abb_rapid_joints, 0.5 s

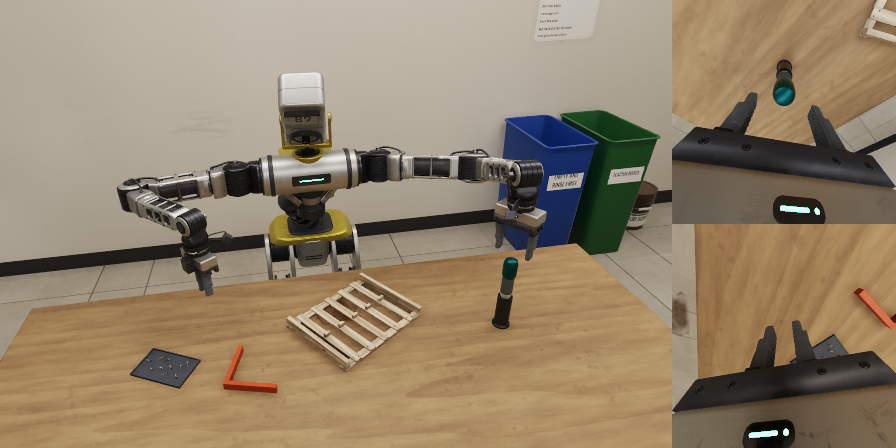R joints 92 83 -89 127 -88 91 -81, 328 -329 123, 1 1 -100, 83 56 1, 24. L joints 101 59 -80 63 -94 111 -53, 487 471 245, 0 1 -100, -83 -55 0, 72. Torso joints 325. Base. Camera 1445 -112 931, -86 12 -50, 15 99 -4
T_ROB_R: MoveAbsJ [91.8,83.4,-89.0,127.0,-88.2,91.3,-80.8], vmax, fine, tool0;
T_ROB_R: g_MoveTo 23.8;
T_ROB_L: MoveAbsJ [101.2,59.2,-79.8,63.1,-94.0,110.6,-52.8], vmax, fine, tool0;
T_ROB_L: g_MoveTo 71.8;
Set_torso [325.0];
Set_base [0.0,0.0,0.0];

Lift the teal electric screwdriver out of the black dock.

T_ROB_R: MoveAbsJ [89.7,82.2,-89.7,119.2,-90.1,89.3,-78.7], vmax, fine, tool0;
T_ROB_R: g_MoveTo 19.8;
T_ROB_L: MoveAbsJ [98.4,60.3,-80.0,64.9,-93.7,107.7,-52.2], vmax, fine, tool0;
Set_base [-0.1,0.0,0.0];
